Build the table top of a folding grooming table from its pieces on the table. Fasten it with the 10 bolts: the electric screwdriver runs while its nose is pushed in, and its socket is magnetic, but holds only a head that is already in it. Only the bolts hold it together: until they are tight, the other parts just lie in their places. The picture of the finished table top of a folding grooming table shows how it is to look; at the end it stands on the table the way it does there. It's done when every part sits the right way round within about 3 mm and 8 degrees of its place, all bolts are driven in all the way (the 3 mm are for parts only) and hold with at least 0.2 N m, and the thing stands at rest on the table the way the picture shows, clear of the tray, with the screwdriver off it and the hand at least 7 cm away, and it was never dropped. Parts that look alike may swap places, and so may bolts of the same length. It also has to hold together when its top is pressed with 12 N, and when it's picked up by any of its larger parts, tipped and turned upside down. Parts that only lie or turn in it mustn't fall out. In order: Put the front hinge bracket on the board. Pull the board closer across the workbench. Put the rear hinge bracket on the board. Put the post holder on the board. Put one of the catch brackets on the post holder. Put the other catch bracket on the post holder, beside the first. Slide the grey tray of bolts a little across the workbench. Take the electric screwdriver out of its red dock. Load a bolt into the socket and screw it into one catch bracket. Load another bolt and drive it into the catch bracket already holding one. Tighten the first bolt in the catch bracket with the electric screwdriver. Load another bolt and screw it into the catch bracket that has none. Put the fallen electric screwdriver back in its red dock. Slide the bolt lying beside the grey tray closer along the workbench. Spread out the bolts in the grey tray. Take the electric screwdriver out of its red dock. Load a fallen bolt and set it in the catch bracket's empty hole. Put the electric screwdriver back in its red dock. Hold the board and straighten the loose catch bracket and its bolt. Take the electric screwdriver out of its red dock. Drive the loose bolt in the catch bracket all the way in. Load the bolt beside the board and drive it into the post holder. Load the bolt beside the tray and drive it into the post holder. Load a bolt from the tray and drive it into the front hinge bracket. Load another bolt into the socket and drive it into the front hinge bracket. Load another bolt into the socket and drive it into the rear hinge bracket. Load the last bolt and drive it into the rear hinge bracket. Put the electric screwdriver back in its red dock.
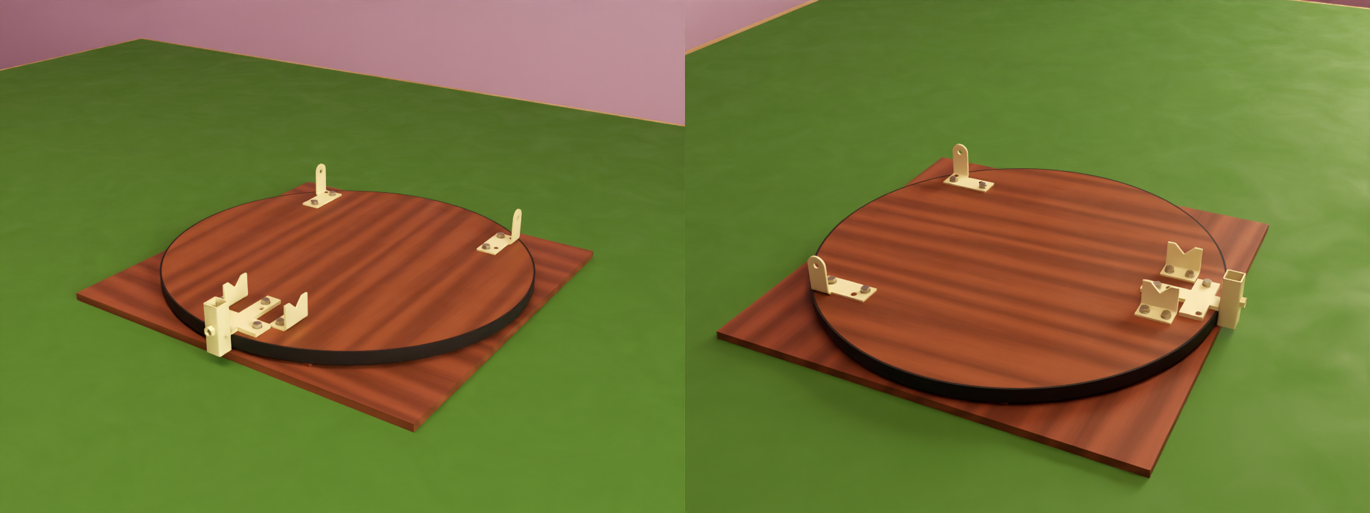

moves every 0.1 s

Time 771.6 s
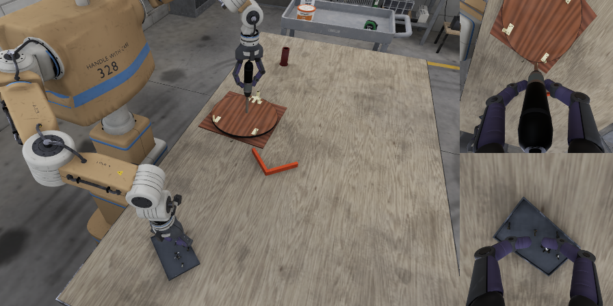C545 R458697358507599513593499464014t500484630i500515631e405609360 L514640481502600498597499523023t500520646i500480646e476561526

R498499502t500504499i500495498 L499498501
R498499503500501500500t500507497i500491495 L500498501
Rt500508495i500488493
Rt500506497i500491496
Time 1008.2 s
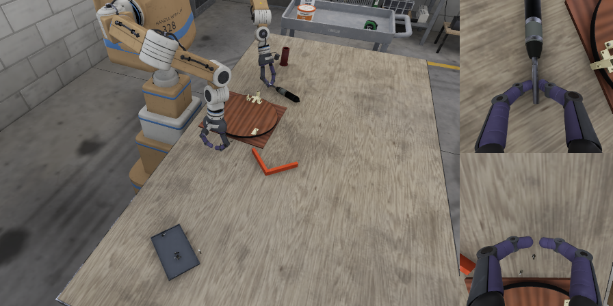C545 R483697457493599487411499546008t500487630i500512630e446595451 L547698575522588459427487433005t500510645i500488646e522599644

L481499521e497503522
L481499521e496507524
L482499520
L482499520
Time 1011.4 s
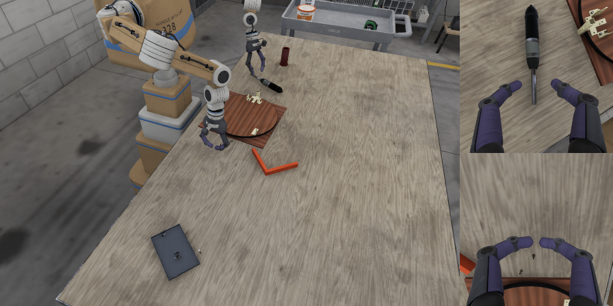C545 R483697457493599487411499546008t500487630i500512630e446595451 L533688589520591464427489433049t500533646i500467647e519595661

L526491469512501503500
L526495468512500503500
L524495470512500503500
L520495476510501502500
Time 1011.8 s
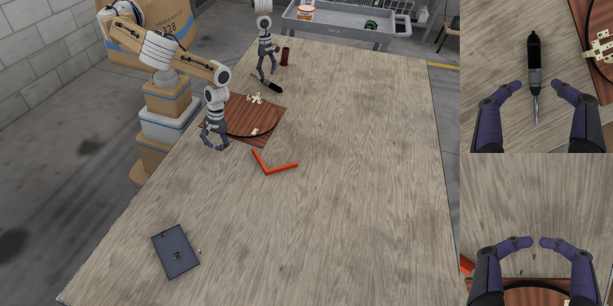C545 R483697457493599487411499546008t500487630i500512630e446595451 L545686576514597480427497432049t500533646i500467647e522590635

L514496483507501501500
L508497491
hold
hold
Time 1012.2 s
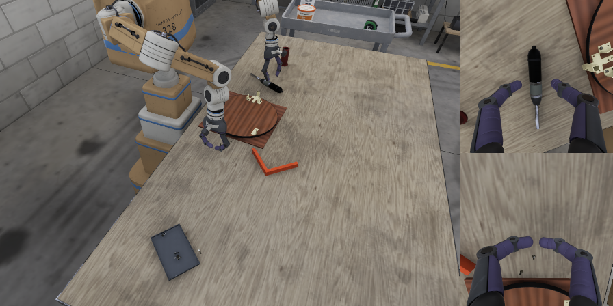C545 R483697457493599487411499546008t500487630i500512630e446595451 L550685571512598487426500433049t500533646i500467647e521590624

hold
hold
hold
hold
hold
hold
hold
hold
hold
hold
hold
hold
hold
L499499501
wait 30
Lt500498500i500502500
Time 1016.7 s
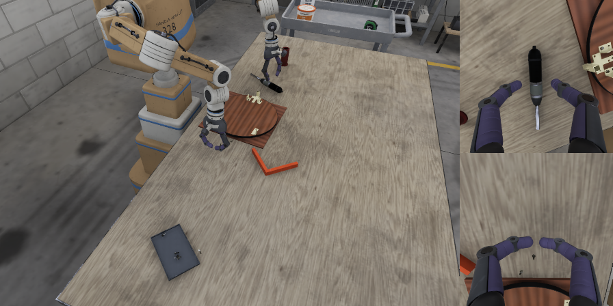C545 R483697457493599487411499546008t500487630i500512630e446595451 L550685571513598486426500433049t500533646i500467647e521590624

L499503501502500501500t500497499i500505499
L500509502503500503500t500492498i500512497
L500515502505500504500t500486497i500520495
L501520501506500505500t500501501i500498501
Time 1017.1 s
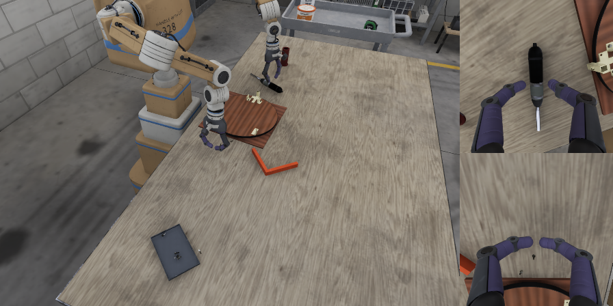C545 R483697457493599487411499546008t500487630i500512630e446595451 L550690571509599491426501433031t500525644i500478644e520593620

L500519500505500504500
L500516501503500502500i500489503
L499511501
L498508501500500500500
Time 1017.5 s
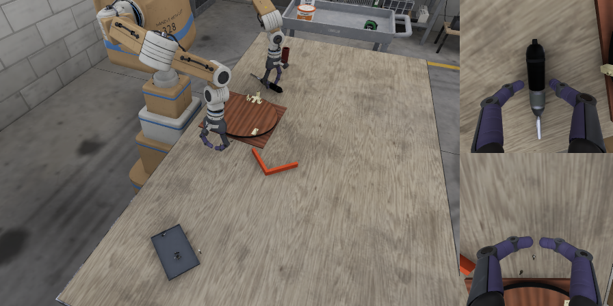C545 R483697457493599487411499546008t500487630i500512630e446595451 L550697571504600496426501433043t500530646i500471646e518600613

L499504501500500500500
hold
L499499502
hold
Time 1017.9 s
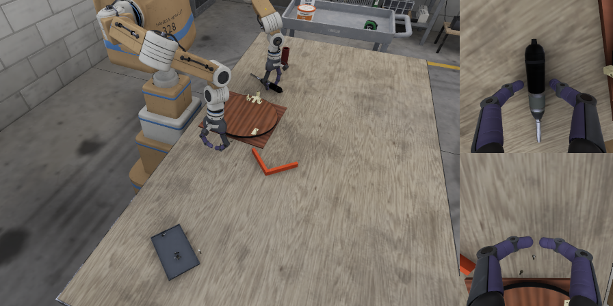C545 R483697457493599487411499546008t500487630i500512630e446595451 L550699571504600496426501433043t500530646i500471647e518601612

hold
hold
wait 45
L499500501t500495500i500505500
hold
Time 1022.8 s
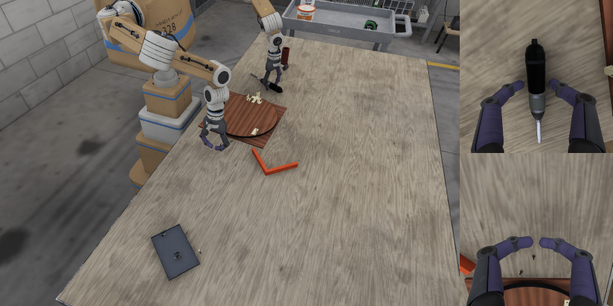C545 R483697457493599487411499546008t500487630i500512630e446595451 L550699571504600496426501433039t500528646i500472647e518601612

Lt500495500i500505500
Lt500495500i500505500
Lt500495500i500505500
Lt500495500i500505500
